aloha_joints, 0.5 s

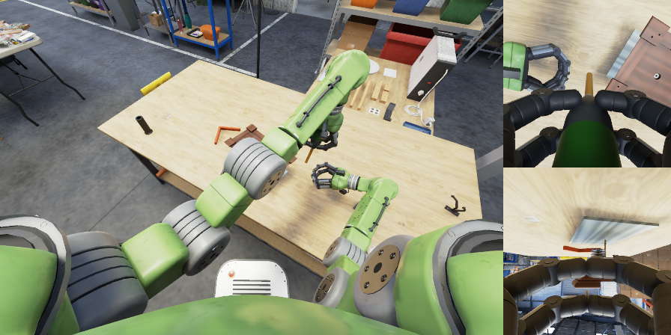R joints 41 -9 41 60 104 -118 -144, 514 -274 101, 51 74 -44, -83 55 -4, 0, tips 18 -6 130, 18 6 129, -18 6 130, -18 -7 130. L joints -44 52 46 14 57 -143 -9, 508 -219 309, 0 -2 -100, 34 94 -2, 9, tips 19 13 129, 18 -12 130, -18 -10 130, -18 12 130. Torso joints 705. Base. Camera 104 -3 778, 54 1 -84, 1 -100 0
[-0.770, 0.900, 0.804, 0.241, 0.992, -2.504, -0.159, 0.07, 0.019, 0.013, 0.129, 0.018, -0.012, 0.130, -0.018, -0.010, 0.130, -0.018, 0.012, 0.130, 0.708, -0.157, 0.712, 1.050, 1.809, -2.060, -2.514, 0.00, 0.018, -0.006, 0.130, 0.018, 0.006, 0.129, -0.018, 0.006, 0.130, -0.018, -0.007, 0.130, 0.705, 0.000, 0.000, 0.000]

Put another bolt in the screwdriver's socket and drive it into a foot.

[-0.771, 0.890, 0.800, 0.252, 0.984, -2.493, -0.166, 0.00, 0.018, 0.000, 0.120, 0.018, 0.012, 0.112, -0.018, 0.012, 0.112, -0.018, -0.012, 0.112, 0.663, -0.266, 0.665, 1.065, 2.201, -1.980, -2.601, 0.00, 0.018, -0.004, 0.128, 0.018, 0.001, 0.127, -0.018, 0.001, 0.126, -0.018, -0.001, 0.127, 0.705, 0.000, 0.000, 0.000]
